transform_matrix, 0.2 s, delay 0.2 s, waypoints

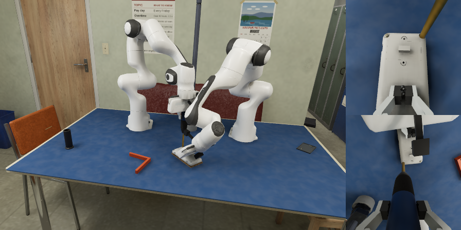R 322 -6 221, 1 0 -100, 65 -76 1, 37. L 412 39 45, -44 -47 -76, -74 68 0, 5. Camera 1489 128 681, -92 -16 -36, -18 98 2
right matrix: 0.762 0.647 0.012 0.322 0.647 -0.762 0.000 -0.006 0.009 0.008 -1.000 0.221; gripper: 0.037
left matrix: -0.515 -0.737 -0.437 0.412 -0.566 0.675 -0.473 0.039 0.644 0.004 -0.765 0.045; gripper: 0.005

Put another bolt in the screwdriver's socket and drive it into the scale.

right matrix: 0.764 0.646 0.002 0.321 0.646 -0.764 -0.008 -0.007 -0.003 0.008 -1.000 0.233; gripper: 0.027
left matrix: -0.516 -0.738 -0.435 0.412 -0.563 0.675 -0.478 0.040 0.646 -0.002 -0.764 0.042; gripper: 0.007
